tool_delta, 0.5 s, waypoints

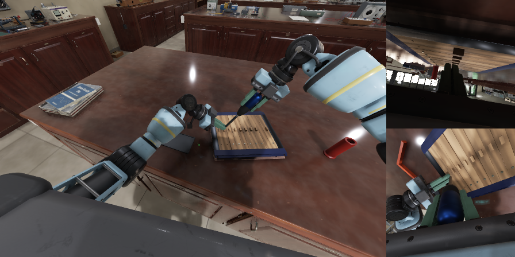R 214 321 391, -42 91 4, 84 40 -35, 35. L 139 457 399, 81 58 -9, 11 0 99, 2. Base. Head 12 50. Camera 522, 0 76 65, 100 0 0

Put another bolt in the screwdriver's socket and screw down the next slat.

R500499495500500500490 L496500499500499500501 B500500500
